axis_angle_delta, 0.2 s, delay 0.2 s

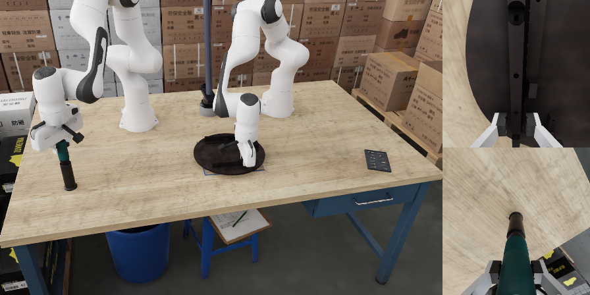R 476 -653 185, 0 0 -100, 74 -67 0, 37. L 499 29 44, 0 0 -100, -100 7 1, 22. Camera 1710 -426 961, -80 23 -56, 26 97 4

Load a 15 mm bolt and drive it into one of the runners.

right position: 0.0 0.0 0.0; rotation: -0.52 -0.84 0.14 0.1; gripper: 2.7
left position: 0.7 2.4 4.6; rotation: -0.02 -0.01 -1.00 14.2
